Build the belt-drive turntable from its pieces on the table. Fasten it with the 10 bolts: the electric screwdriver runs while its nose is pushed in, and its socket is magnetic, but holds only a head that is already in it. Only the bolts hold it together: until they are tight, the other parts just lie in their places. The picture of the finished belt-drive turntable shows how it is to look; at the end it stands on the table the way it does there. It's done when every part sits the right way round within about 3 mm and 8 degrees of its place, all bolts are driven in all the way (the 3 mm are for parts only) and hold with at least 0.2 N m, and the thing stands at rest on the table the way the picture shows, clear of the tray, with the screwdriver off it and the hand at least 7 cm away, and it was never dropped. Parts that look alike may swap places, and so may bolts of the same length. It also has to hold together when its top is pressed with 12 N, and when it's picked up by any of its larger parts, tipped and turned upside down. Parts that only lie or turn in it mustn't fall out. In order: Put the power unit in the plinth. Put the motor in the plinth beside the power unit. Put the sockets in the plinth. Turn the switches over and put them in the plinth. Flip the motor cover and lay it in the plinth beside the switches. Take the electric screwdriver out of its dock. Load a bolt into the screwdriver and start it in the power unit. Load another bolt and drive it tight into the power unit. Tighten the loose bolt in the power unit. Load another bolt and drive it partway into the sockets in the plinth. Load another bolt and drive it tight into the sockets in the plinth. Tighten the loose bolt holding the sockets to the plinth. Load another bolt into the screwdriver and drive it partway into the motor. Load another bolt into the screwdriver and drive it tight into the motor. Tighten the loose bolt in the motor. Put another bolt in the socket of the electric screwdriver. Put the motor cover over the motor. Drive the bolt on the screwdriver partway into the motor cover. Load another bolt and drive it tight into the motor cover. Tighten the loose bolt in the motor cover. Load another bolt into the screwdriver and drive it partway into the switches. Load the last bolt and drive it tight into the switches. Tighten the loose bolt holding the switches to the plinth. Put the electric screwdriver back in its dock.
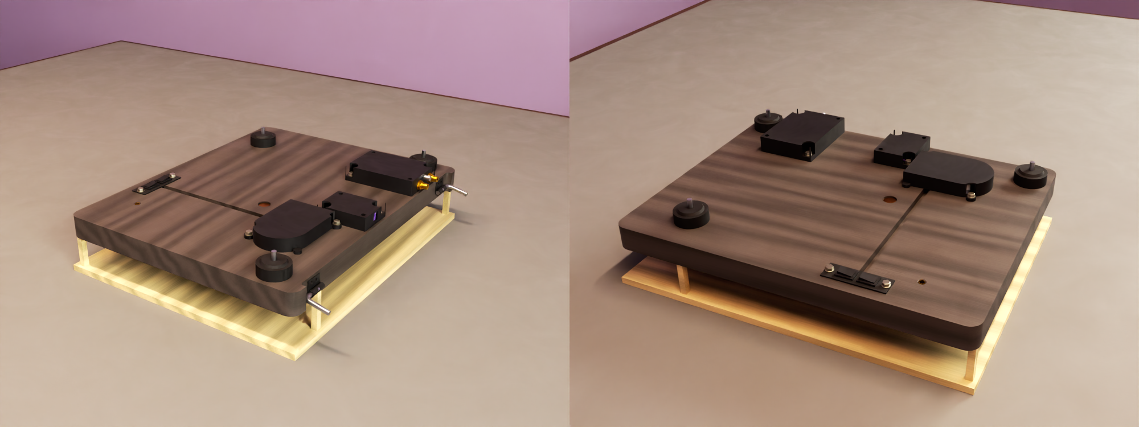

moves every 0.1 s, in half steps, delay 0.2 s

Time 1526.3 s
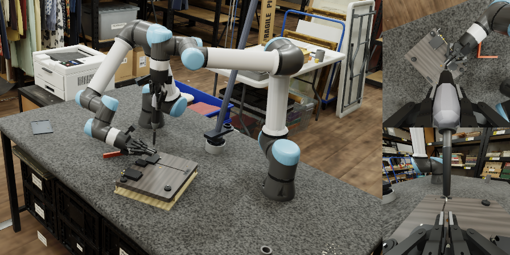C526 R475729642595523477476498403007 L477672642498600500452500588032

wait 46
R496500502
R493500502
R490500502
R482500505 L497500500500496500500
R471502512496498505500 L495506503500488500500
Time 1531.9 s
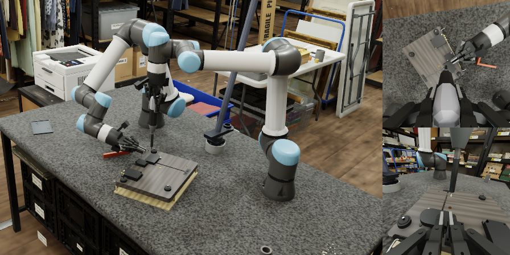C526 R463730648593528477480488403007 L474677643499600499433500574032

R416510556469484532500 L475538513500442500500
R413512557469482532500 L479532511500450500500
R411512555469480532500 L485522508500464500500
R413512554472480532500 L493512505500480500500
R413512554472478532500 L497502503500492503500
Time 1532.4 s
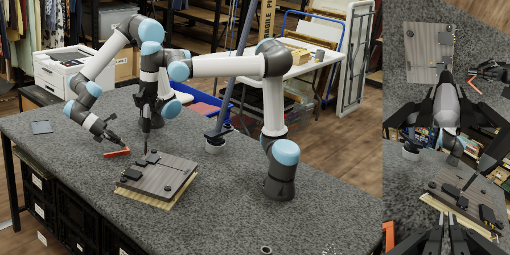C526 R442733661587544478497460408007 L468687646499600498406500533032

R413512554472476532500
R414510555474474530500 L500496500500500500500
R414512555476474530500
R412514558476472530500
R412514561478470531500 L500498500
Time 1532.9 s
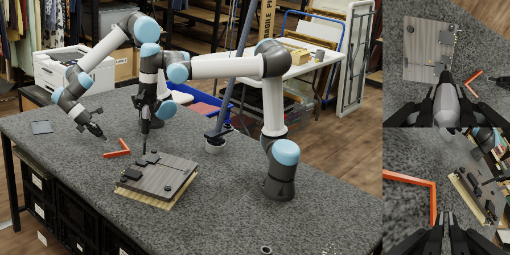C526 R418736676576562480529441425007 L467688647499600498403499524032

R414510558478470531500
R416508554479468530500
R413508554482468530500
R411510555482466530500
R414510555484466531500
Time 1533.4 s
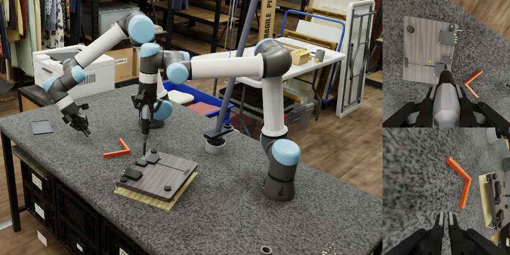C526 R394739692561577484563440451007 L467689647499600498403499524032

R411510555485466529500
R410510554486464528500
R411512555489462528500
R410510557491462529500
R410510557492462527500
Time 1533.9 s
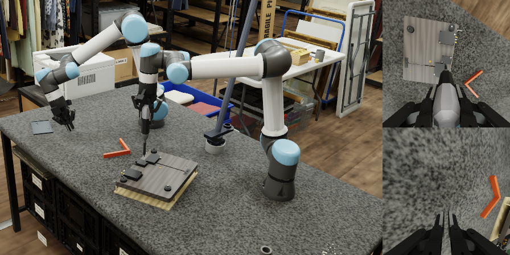C526 R368742709542590488589456488007 L467688647499600498403499524032

R409510556492462527500
R410512554493460526500
R413510554496460526500
R413510557498460527500
R413508557499460526500
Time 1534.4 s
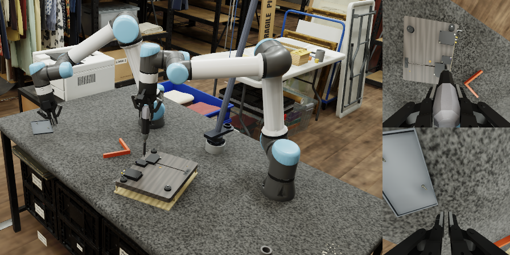C526 R343744725523597493594479525007 L467688647499600498403499524032

R418506553500464524500
R429506544500468521500
R443506535501474517500
R460504524502482513500
R477502514502490507500
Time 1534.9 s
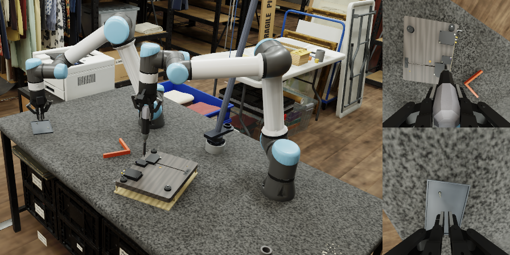C526 R322746739505600497583498556007 L467688647499600498403499524032

R489500506
R497502500
hold
hold
hold
R500500500
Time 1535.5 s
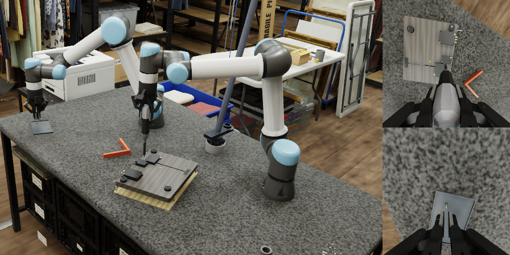C526 R318746741501600498579500561007 L467688647499600498403499524032

hold
hold
hold
hold
hold
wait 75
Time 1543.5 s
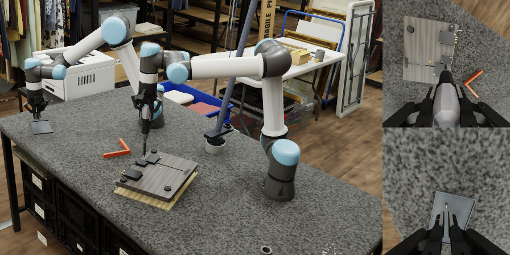C526 R318746741501600498579500561007 L467688647499600498403499524032

hold
L500498500
R500508500499498502500 L500506500
R501516498 L501514498
R503524497500496500500 L501516498
R503528497500494500500 L503514500
R501524498 L502512501
R500516500500498500500
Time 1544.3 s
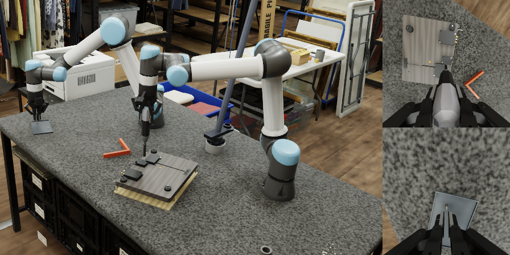C526 R318749741501600498578501562007 L467691647499600498403499524032

R500510500 L500500500
R502508501 L500500500
R500504500 L500502500
R500504500 L500502500
R500504500 L500502500
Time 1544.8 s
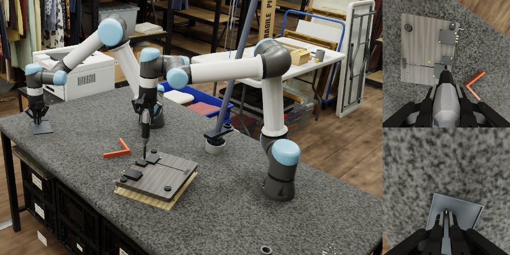C526 R318754741501600498577501564007 L467693647499600498403499524032

hold
L500500500
R502504501500500500493 L500500500
hold
hold
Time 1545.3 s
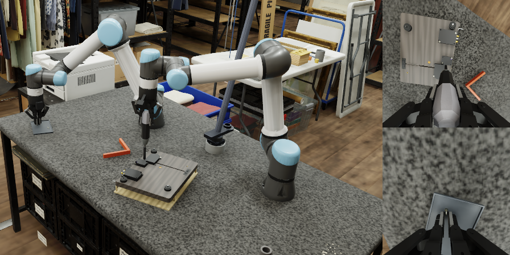C526 R318754741501600498577501564007 L467694647499600498403499524032

hold
R500504500
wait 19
L499500502
L499502502
L499504502
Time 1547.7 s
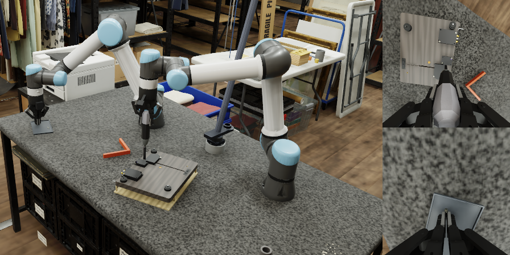C526 R318754741500600498577501564002 L467695647499600498403499524032

L500504500
L500502500
L498500499
hold
L501500498
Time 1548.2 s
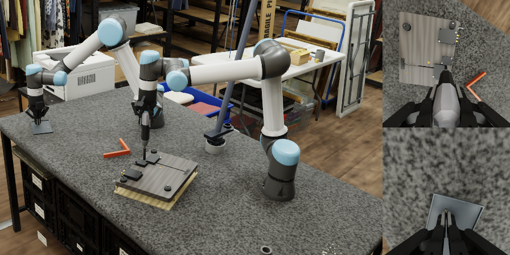C526 R318754741500600498577501564002 L467696647499600498403499524032

L503498500
hold
L502498501
L500500503
hold
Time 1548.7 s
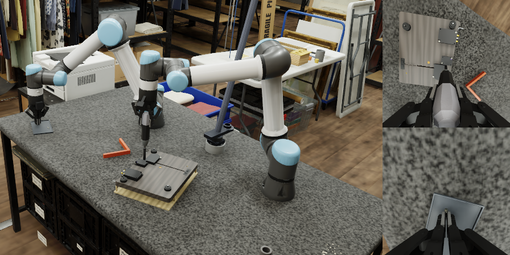C526 R318754741500600498577501564002 L467696647499600499403499524032

L499498502
L497498500
hold
L498500499
hold
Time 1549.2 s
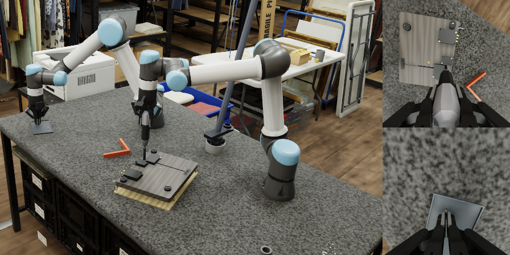C526 R318754741500600498577501564002 L467696647499600498403500524032

L500498497
L501498498
hold
L500500503
hold
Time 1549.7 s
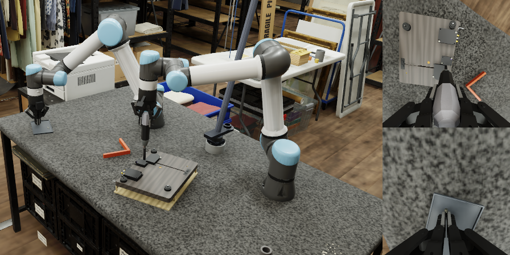C526 R318754741500600498577501564002 L467696647499600499403499524032

hold
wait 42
L500504500
L501510498
L501510498
hold
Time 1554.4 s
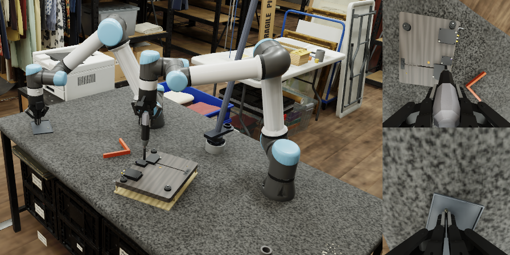C526 R318754741500600498577501564002 L467696647499600498403499524032

hold
hold
hold
hold
hold
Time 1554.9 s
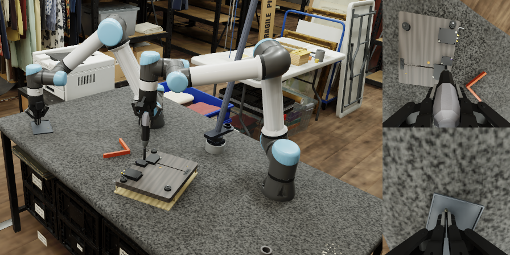C526 R318754741500600498577501564002 L467697647499600498403499524032

hold
hold
hold
hold
hold
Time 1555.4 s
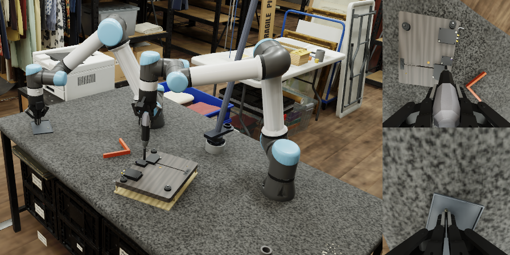C526 R318754741500600498577501564002 L467697647499600498403499524032

L500500500
L499496502
L498496499
L498496499
hold
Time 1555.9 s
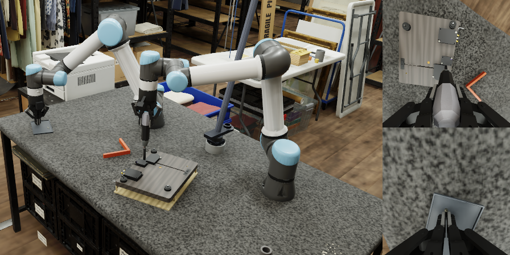C526 R318754741500600498577501564002 L467696647499600498403499524032

L500500500
hold
hold
hold
hold
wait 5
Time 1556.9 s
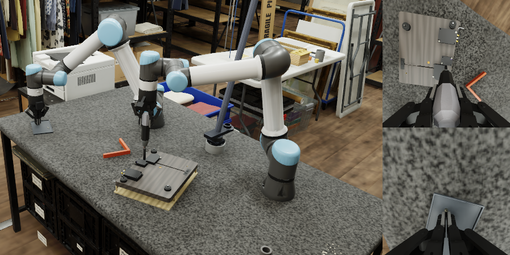C526 R318754741500600498577501564002 L467696647499600498403499524032

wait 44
L500504500
L500510500
L500512500
hold
hold
hold
L500508500
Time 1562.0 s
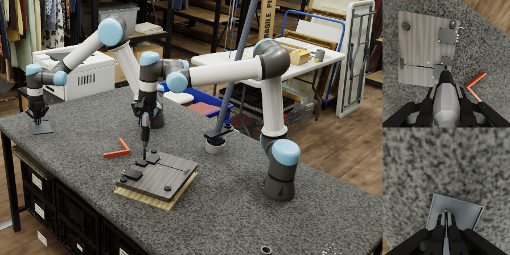C526 R318754741500600498577501564002 L467697647499600498403499524032

hold
hold
hold
L500508500
hold
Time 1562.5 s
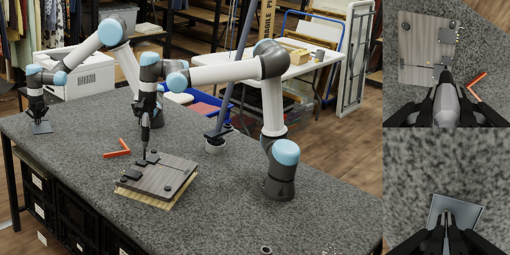C526 R318754741500600498577501564002 L467697647499600498403499524032

L500508500
hold
hold
L500508500
hold
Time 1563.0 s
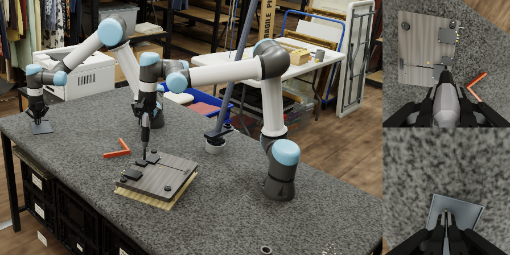C526 R318754741500600498577501564002 L467698647499600498403499524032

L500508500
hold
hold
hold
hold
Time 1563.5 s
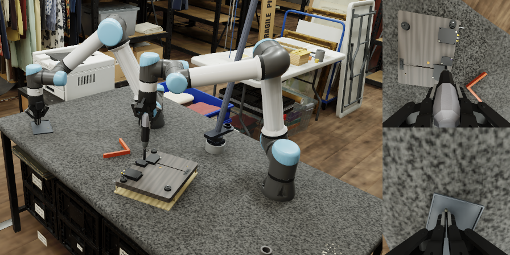C526 R318754741500600498577501564002 L467698647499600498403499524032

hold
hold
hold
hold
hold
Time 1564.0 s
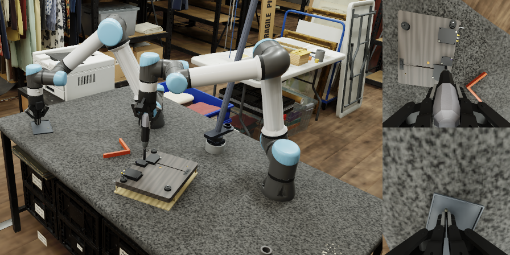C526 R318754741500600498577501564002 L467698647499600498403499524032

hold
hold
hold
hold
hold
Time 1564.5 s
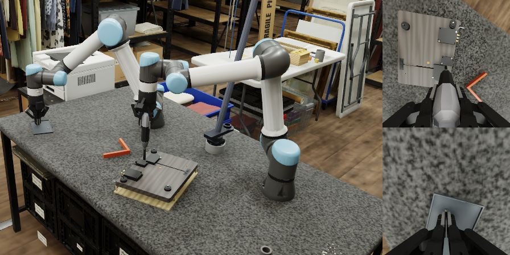C526 R318754741500600498577501564002 L467698647499600498403499524032

hold
hold
hold
hold
hold
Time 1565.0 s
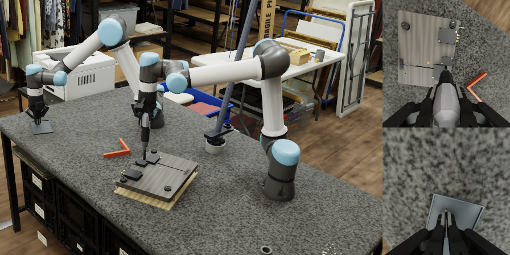C526 R318754741500600498577501564002 L467698647499600498403499524032

L500504500
L501498498
L503490500
L504482501
L516476509
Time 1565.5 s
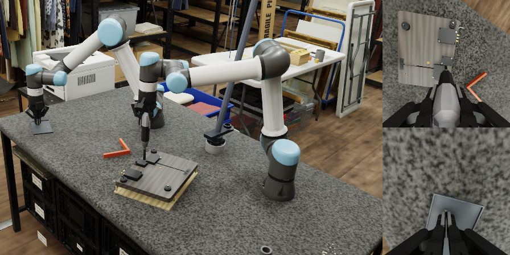C526 R318754741500600498577501564002 L467697647499600499403499524032

L531476516
L545486524
L550494528
L550496528
L548498524
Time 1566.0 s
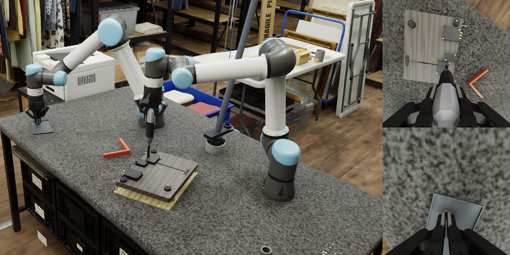C526 R318754741500600498577501564002 L472694649499600498403499524032

L536500516
L520500510
L509500505
L502500501
L500500500
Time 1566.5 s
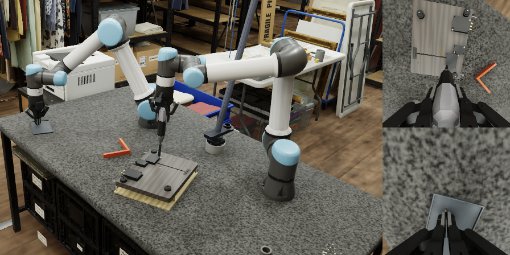C526 R318754741500600498577501564002 L484694656499600498403499524032

L501500498
L501500498
L500502500
L500502500
hold
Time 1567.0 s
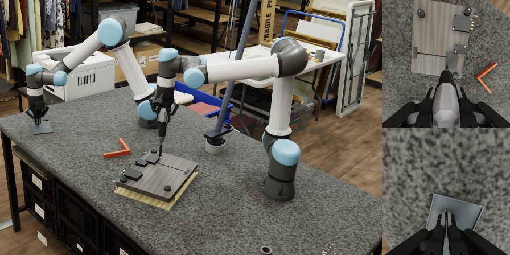C526 R318754741500600498577501564002 L485694656499600498403499524032

L500502500
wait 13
L500500500
L498498499
L498496499
L501498498
hold
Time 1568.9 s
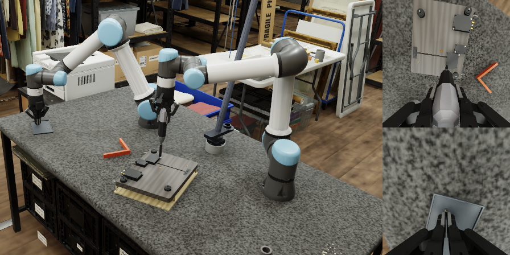C526 R318754741500600498577501564002 L485695656499600498403499524032

hold
L502498501
hold
L499498502
hold
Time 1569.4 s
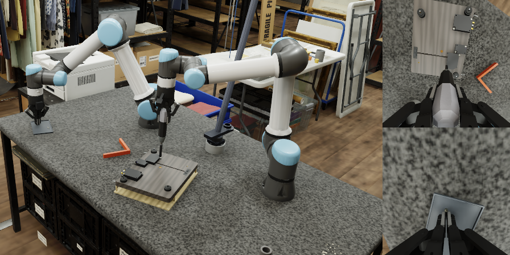C526 R318754741500600498577501564002 L485695656499600498403499524032

L499498502
L497498500
hold
L500498497
hold
